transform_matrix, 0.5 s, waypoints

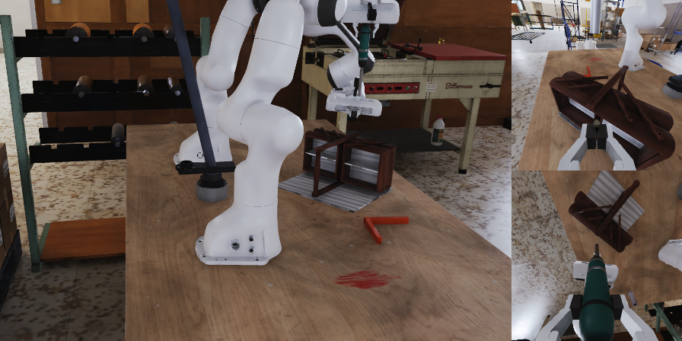R 512 82 504, 1 0 -100, -97 25 -1, 31. L 532 159 218, -34 -91 -22, -94 33 6, 2. Camera -231 -1581 674, 22 91 -34, 98 -22 3
right matrix: -0.253 -0.968 0.006 0.512 -0.968 0.253 0.001 0.082 -0.003 -0.006 -1.000 0.504; gripper: 0.031
left matrix: -0.017 -0.941 -0.339 0.532 -0.230 0.333 -0.914 0.159 0.973 0.062 -0.222 0.218; gripper: 0.002

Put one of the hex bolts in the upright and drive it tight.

right matrix: -0.252 -0.968 0.006 0.512 -0.968 0.252 0.001 0.082 -0.003 -0.005 -1.000 0.504; gripper: 0.000
left matrix: -0.049 -0.938 -0.342 0.514 -0.131 0.346 -0.929 0.092 0.990 0.000 -0.140 0.214; gripper: 0.000
